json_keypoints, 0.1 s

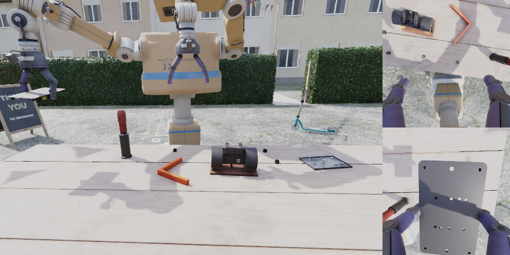R 374 -536 281, 0 1 -100, -24 -97 -1, 75, tips 0 -46 146, 0 45 146. L 347 -6 320, 0 1 -100, 0 -100 -1, 126, tips 0 75 146, 0 -74 147. Base. Camera 1155 -95 366, -95 11 -28, 12 99 -2
{"right": {"points": [374.4, -536.9, 400.8, 385.8, -490.2, 281.1, 362.7, -581.9, 280.5], "thumb": [0.0, -45.8, 146.0], "index": [0.0, 45.4, 146.3]}, "left": {"points": [347.2, -6.2, 439.7, 347.2, -78.6, 319.3, 347.3, 67.5, 320.1], "thumb": [0.0, 74.6, 146.0], "index": [0.0, -74.1, 146.5]}, "base": [0.0, 0.0, 0.000]}

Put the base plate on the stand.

{"right": {"points": [373.8, -533.6, 403.2, 383.4, -494.7, 283.3, 364.0, -571.8, 283.1], "thumb": [0.0, -29.5, 144.3], "index": [0.0, 24.6, 145.1]}, "left": {"points": [346.9, -3.0, 440.0, 346.9, -75.9, 319.9, 346.9, 70.2, 320.1]}, "base": [3.1, 32.1, -0.014]}
